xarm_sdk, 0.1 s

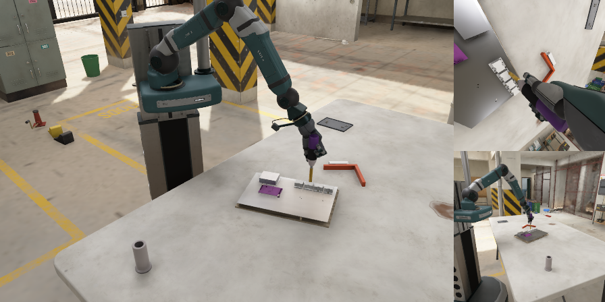R 507 445 156, 84 6 -54, -43 69 -59, 0, tips 71 93 77, 22 47 84, 5 40 72. Base. Camera 1520 -133 815, -85 21 -48, 26 96 -4
arm.set_servo_cartesian([506.8, 444.7, 156.2, -132.9, 37.0, -115.3])
arm.set_gripper_position(0)
arm.move_thumb(71.1, 93.2, 77.4)
arm.move_index(21.7, 46.5, 84.2)
arm.move_middle(4.8, 40.2, 72.2)
base.move(0.0, 0.0, 0.0)

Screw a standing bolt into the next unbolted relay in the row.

arm.set_servo_cartesian([506.8, 446.3, 159.0, -132.9, 37.1, -115.4])
arm.move_thumb(64.5, 95.6, 79.6)
arm.move_index(21.7, 45.2, 77.8)
arm.move_middle(4.9, 42.3, 65.7)
